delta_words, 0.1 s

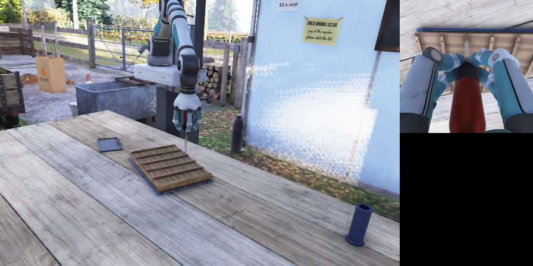R -33 384 1088, 0 100 2, -39 2 -92, 20, tips 0 -19 145, 18 -6 145, 11 15 145, -10 14 145, -16 -6 146. Base. Camera 1293, 2 34 94, 100 -5 0

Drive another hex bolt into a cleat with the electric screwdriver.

R down 3 away 1 tipaway 0 close 15t503520487i471515477m484475479r518476478l524506484 B500500500
